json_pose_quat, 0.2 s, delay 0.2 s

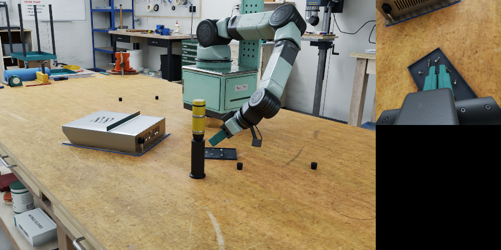R 274 276 806, 26 -69 -67, -94 -35 0, 6. Camera 1094 1133 1217, -61 -74 -29, -78 63 1
{"arm": {"position": [0.274, 0.276, 0.806], "rotation": [0.230, 0.753, -0.519, 0.332], "gripper": 0.006}}

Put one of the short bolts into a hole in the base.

{"arm": {"position": [0.322, 0.212, 0.848], "rotation": [0.195, 0.778, -0.524, 0.287], "gripper": 0.000}}
